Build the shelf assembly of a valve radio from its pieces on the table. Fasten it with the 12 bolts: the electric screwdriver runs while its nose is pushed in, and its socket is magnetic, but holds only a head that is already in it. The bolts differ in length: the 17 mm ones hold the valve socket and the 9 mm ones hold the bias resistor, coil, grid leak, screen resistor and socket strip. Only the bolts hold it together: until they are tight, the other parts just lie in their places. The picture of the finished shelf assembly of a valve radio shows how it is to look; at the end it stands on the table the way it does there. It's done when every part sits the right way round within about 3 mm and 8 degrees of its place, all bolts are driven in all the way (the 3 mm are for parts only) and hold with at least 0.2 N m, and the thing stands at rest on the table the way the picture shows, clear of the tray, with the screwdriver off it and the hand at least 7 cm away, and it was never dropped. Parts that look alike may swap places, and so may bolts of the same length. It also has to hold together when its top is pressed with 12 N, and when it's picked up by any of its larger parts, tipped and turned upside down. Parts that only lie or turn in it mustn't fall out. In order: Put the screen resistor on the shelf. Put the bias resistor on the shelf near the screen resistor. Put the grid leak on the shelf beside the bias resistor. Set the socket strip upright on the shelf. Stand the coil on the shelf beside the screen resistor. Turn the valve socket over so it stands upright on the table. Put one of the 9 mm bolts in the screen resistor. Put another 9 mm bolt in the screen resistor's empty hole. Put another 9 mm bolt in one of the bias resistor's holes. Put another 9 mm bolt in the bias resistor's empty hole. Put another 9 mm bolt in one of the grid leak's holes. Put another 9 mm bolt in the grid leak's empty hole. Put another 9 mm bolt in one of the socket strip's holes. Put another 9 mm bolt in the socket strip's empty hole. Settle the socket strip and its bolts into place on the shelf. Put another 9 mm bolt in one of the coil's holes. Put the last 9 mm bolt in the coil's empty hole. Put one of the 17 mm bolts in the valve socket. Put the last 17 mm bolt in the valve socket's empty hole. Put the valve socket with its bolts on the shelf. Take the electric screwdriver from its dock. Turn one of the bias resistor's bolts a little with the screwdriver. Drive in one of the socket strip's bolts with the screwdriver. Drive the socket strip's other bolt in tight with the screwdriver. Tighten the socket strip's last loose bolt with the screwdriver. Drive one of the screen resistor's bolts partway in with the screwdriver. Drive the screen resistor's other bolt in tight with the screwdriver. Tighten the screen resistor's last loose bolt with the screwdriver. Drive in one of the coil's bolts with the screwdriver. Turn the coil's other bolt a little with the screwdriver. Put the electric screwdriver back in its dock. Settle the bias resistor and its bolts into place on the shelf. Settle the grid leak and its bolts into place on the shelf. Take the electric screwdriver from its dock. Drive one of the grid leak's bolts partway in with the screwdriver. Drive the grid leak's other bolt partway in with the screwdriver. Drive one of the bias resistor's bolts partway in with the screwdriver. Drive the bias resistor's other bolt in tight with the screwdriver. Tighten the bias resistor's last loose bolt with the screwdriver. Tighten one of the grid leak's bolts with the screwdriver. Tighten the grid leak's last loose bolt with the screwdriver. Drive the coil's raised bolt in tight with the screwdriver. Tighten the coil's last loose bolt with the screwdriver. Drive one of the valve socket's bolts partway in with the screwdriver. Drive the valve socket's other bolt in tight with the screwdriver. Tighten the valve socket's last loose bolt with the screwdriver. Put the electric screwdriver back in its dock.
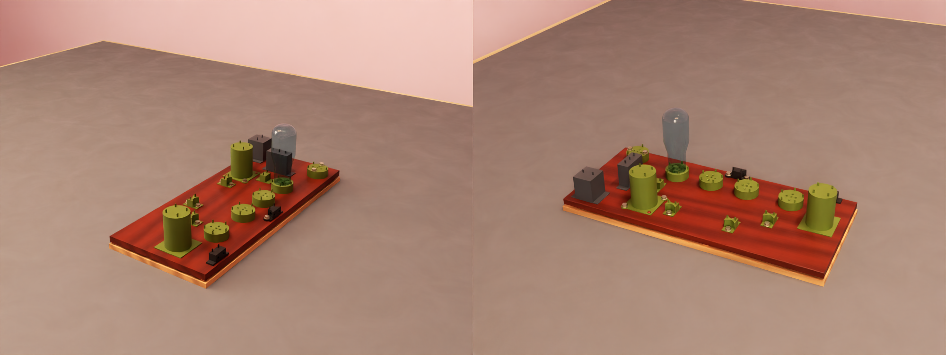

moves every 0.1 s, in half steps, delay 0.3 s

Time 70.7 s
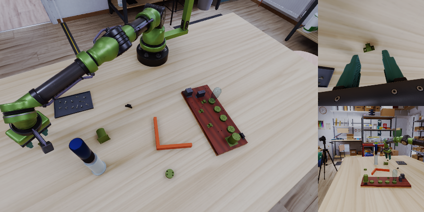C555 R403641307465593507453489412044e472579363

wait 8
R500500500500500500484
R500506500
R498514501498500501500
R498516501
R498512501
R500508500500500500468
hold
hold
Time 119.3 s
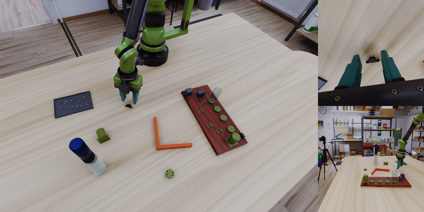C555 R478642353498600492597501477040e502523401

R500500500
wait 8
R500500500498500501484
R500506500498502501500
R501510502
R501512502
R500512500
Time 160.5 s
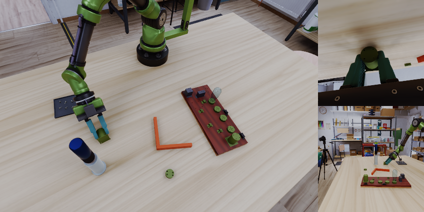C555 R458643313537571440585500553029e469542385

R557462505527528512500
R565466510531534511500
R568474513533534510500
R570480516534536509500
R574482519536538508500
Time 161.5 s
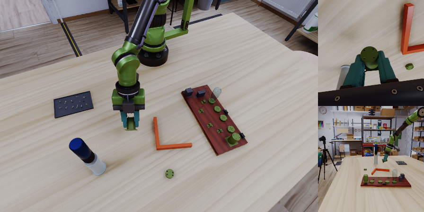C555 R487628319501596473600500506029e513529393

R577500537540540490500
R578500539538540486500e526528481
R577498540536540483500
R576500543535540481500
R577502545534538479500
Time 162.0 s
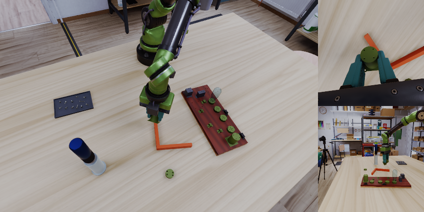C555 R508627328502600508595501469029e527536390

R577504545532538476500
R575508546530540472500
R573512547529540470500
R571514546527540470500
R564516542522538470500e508506498
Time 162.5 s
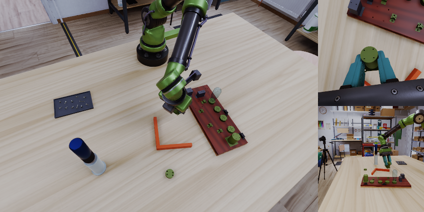C555 R529627339528590534577500437029e529540387

R553520535518532474500
R542524527514524479500
R527524520507518485500
R514524513504512491500
R507520508502506495500
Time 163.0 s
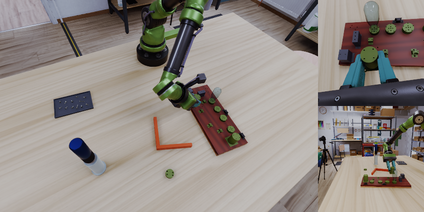C555 R547631351562569537550500414029e531541386

R502514504
hold
hold
hold
hold
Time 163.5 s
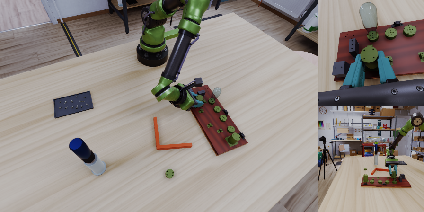C555 R551637354572562533541500409029e531544384

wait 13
R502500499
R502504499
R502506499
R502504499
hold
R500500500501500502500
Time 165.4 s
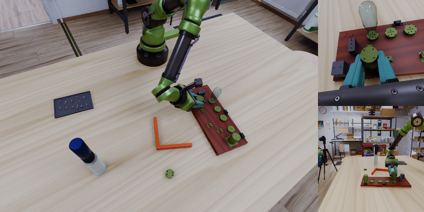C555 R551638354571562533542500409029e532544383

hold
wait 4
R501502502
R501504502
R500504500
hold
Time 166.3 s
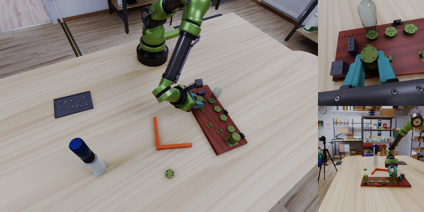C555 R551638354571562533542500409029e532545383

R500502500
hold
hold
Re477490496
R500500500498500501514
R500500500498500501505
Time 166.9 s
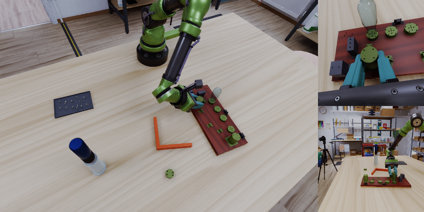C555 R551639354571562533542501409029e532545383

R500500500500500500500
hold
hold
hold
hold
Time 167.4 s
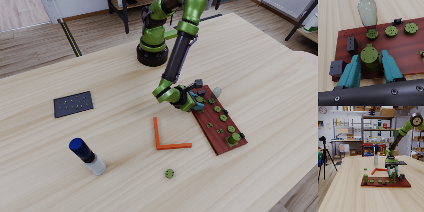C555 R551639354571562533542500409041e529544383

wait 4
Re479492495
hold
R499500498
hold
hold
hold
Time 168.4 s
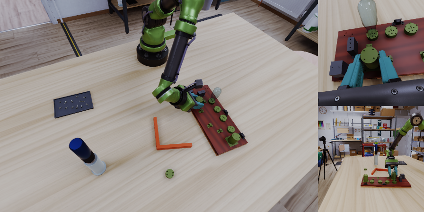C555 R551639354571562533542500409034e527543382

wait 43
R496492497498498501500
R490480494497494504526
R478478485495484512500
R465486474490472519500
R454492457485462522500
R449496444479456525500
R455494431478456526500
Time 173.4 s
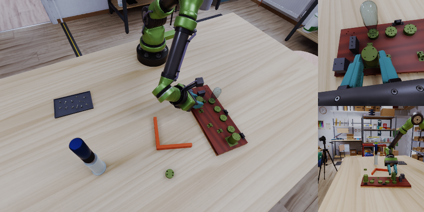C555 R549636353566566536547500412034e526541383

R466490421477458524500
R470488416475458521500
R472490415473458517500
R468490417470458516500
R465490419469456515500
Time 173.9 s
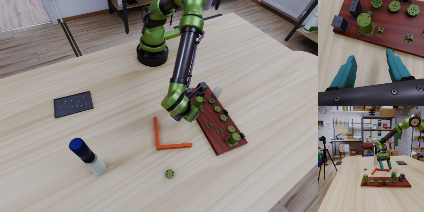C555 R537633336534585541577500436060e526545379

R465488419467456511500
R468486417468458508500
R473486421470460507500
R480488431472466504500
R485492444478474501500
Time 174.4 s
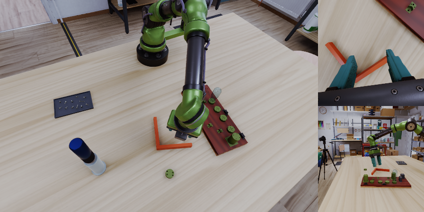C555 R528630314507597524596500472060e525551374

R488500457484480500500
R489506472491486500500
R495510487496492500500
R499508494
R501504497497500499500
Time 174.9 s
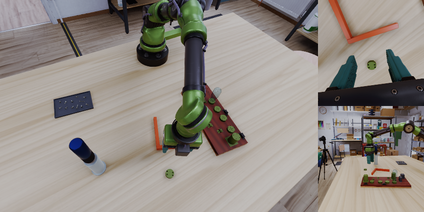C555 R522627296499600503600501501060e522554371

hold
hold
hold
hold
hold
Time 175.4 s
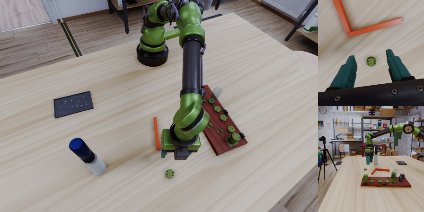C555 R522629294499600500600501504060e522555371

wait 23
R500492500500498500500
R499478498497496499491e505494504
R497472490490486499500
R495476482480470497500
R495484478474456494500
R495492473467448490500
R496500472466446487500
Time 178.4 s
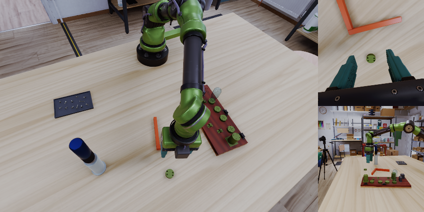C555 R521625294500600497600500509059e522553372

R499502473468444483500
R500514475471444480500
R499534478473446476500
R499548482477454478500
R500558488484466484500
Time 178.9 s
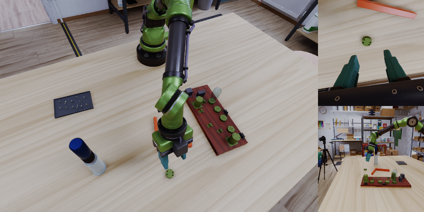C555 R521624287518594473584500554051e513544376

R501556493492478489500
R500546496493486492500
R499534498
R500522500499498498500
R500512500
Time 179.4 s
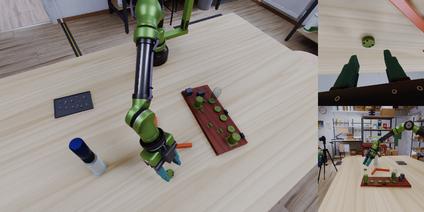C555 R521636282544584468559500581051e496551369

hold
hold
hold
hold
hold
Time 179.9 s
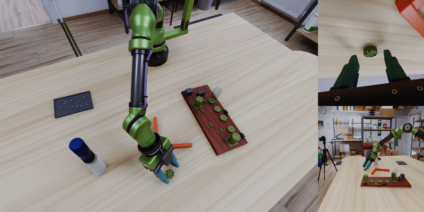C555 R521641282547582468556500583051e493554367

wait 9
R500500500500498500484
R500506500
R499510498
R501512497
R502512499500498500500
R501512502
R500510500500500500465
R500506500
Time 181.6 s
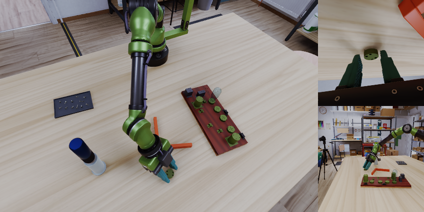C555 R521644282548582469555500583034e493556367

hold
hold
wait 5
Re486504499
hold
hold
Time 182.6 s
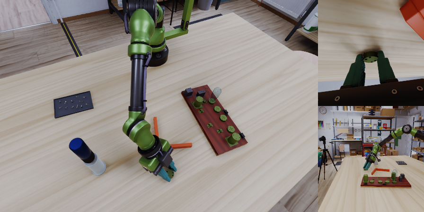C555 R521645282548582469555500584028e493556366

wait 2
R498500501501500502500
R495486503503498505500
R488476507508494511500
R478476514515490524500
R469484522520486537500
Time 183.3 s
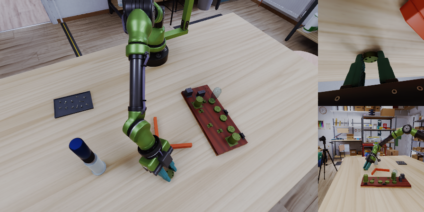C555 R521645282548582469555500584028e491557366

R461490528525484546500
R455494531526482552500
R453498530525482555500
R452498529524480557500
R452500529523480558500
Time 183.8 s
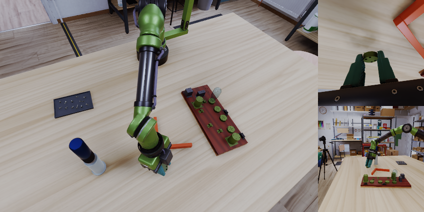C555 R514640287527595486546500589028e500555367

R452498529520480557500
R451498527517482557500
R452498524516482558500
R452500524514480559500
R456502524510480556500
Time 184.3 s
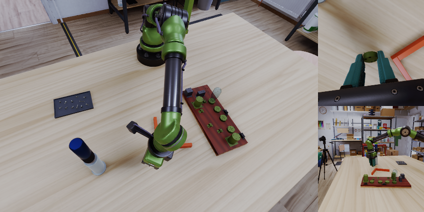C555 R501639295476597508529500596028e514561365

R462504518507484551500
R468508513506488540500
R478514510505490529500
R486516508503492521500
R491514505500496513500
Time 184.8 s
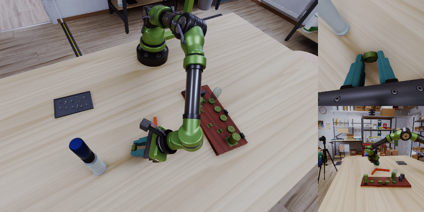C555 R489639301430571509513500599028e528567367

R497512504
hold
R500502500500500500500
hold
hold
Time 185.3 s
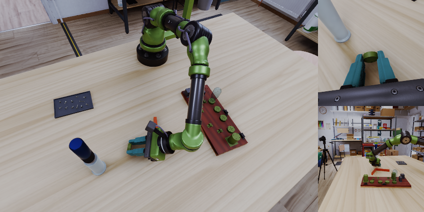C555 R485642303418557506507499600028e533573368

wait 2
R500504500
R500506500
R500508500
R500508500500500500514
R500504500500500500506
hold
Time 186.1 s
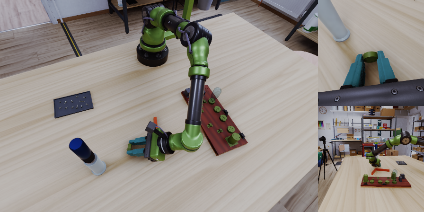C555 R485643303418557506507499600028e533573367

hold
hold
hold
hold
hold
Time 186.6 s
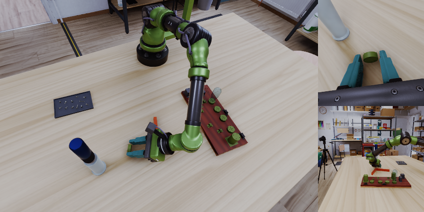C555 R485644303418557506507499600034e533574367

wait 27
R500500500499500494500
R498498501498500480500
R496498500499500469500
R496498500499500464500
R497498499497500465500
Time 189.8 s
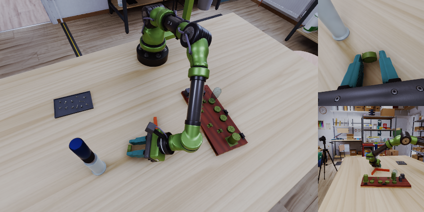C555 R485644302419558506507500600034e533573367

R497498499497500465500
R496498500499500464500
R496498500497500465500
R496500500497500465500
R496502502497500465500
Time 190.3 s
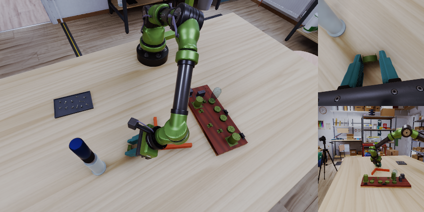C555 R484644303441580504507499600034e522560368

R496500500497500465500
R497500499500500466500
R496502500500498466500
R496502500497500465500
R496504502497500465500
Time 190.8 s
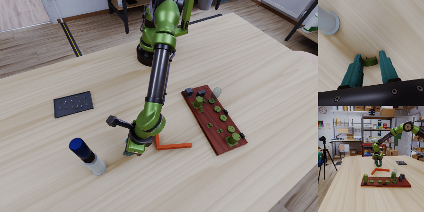C555 R483644303470595502507500600034e507551369

R498504501497500465500
R497504499497500465500
R497504499497500465500
R498504501499500464500
R498506501499500464500
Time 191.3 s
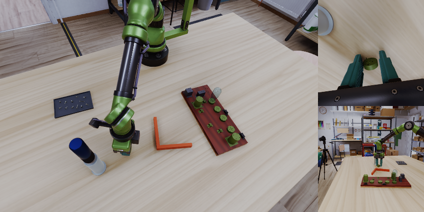C555 R482645303502600500506500600034e492550370

R497504499498500471466
R500502500
hold
R501500502500500500500
hold
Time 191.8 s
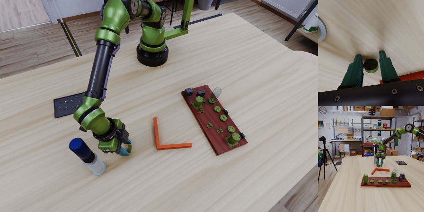C555 R481646303533595498506500600034e477554371

hold
hold
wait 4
Re480504504
hold
hold
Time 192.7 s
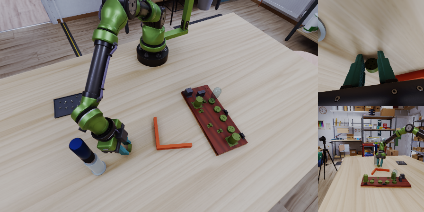C555 R482646303534594498506500600028e477554371

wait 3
R500498500
R499486503500498504500
R496474505501496511500
R491470509500492525500
R486474512500488538500
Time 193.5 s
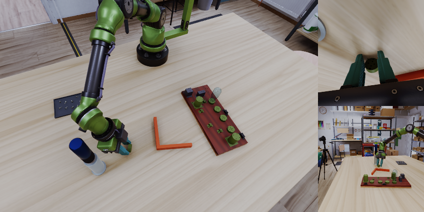C555 R482645303534594498506500600028e474555372

R483478514500484550500
R481484515499482557500
R480488513497480561500
R479490512494480560500
R479492512491480559500
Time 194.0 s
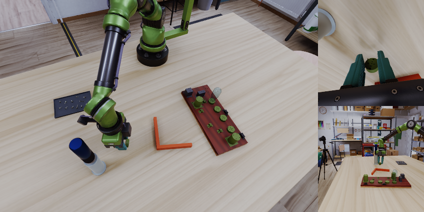C555 R479639306507600500497500600028e485546374

R479494512489480559500
R481496511487480560500
R483498511484482559500
R485502510482482558500
R486506508480482554500
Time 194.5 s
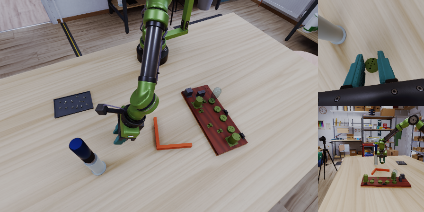C555 R473636309454588490478500598028e506540378

R489510506481482549500
R492514507484486541500
R496516505486490528500
R497516504490492519500
R499516503495496512500
